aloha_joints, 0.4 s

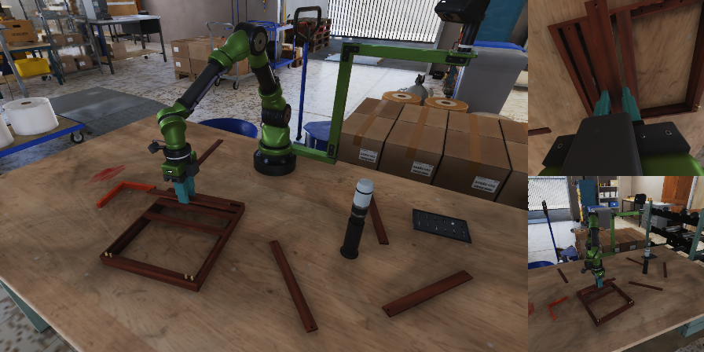R joints -3 27 -14 100 -8 64 -135, 424 -54 100, -1 3 -100, 98 22 0, 24. Camera 871 459 586, -72 -42 -54, -51 86 1
[-0.049, 0.478, -0.242, 1.740, -0.133, 1.121, -2.360, 0.26]

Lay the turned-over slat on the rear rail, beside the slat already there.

[-0.051, 0.478, -0.236, 1.741, -0.132, 1.118, -2.363, 0.23]
